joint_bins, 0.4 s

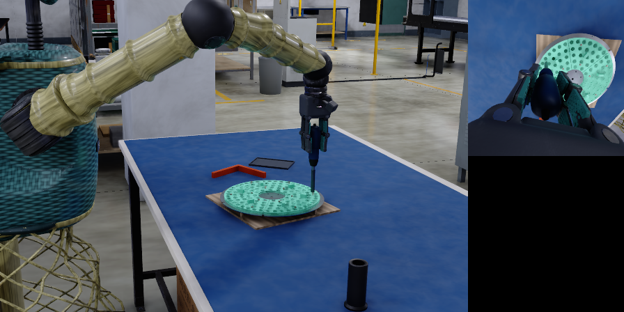R joints 124 22 50 87 -55 -70 -52, 827 -76 186, 1 0 -100, -99 -15 -1, 34. Torso joints 512. Base. Camera 370 -1765 646, 12 95 -27, 99 -13 0

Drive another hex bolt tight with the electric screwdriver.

128 128 128 128 128 129 128 55 128 128 128 128
